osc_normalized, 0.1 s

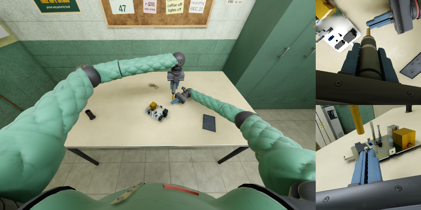R 777 -138 64, -57 82 -5, 82 57 1, 2. L 771 -132 238, 0 0 -100, 0 -100 0, 30. Base. Head -1 47. Camera 147 -4 734, 67 -1 -74, -1 -100 0

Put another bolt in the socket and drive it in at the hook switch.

[0.000, 0.000, 0.000, 0.000, 0.000, 0.000, 0.92, 0.002, 0.000, -0.010, 0.000, 0.000, 0.000, 1.00, 0.000, 0.000, 0.000, 0.000, 0.000]
